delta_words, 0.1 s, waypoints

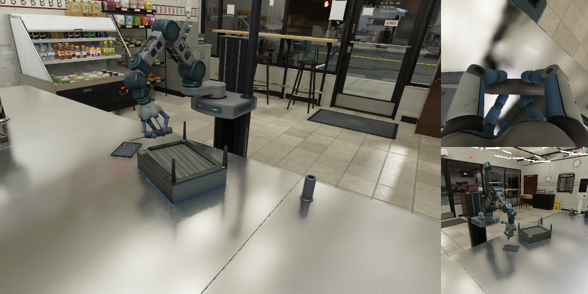R -264 515 1274, 33 93 15, 65 -11 -75, 45, tips 0 -33 155, 31 0 154, 0 31 154, -31 0 154. Base. Camera 1358, 2 41 91, 100 -5 0

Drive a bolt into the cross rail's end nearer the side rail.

R up 20 near 20 tipnear 1 close 14t501510496i469508483m510471485r519510492 B500500500
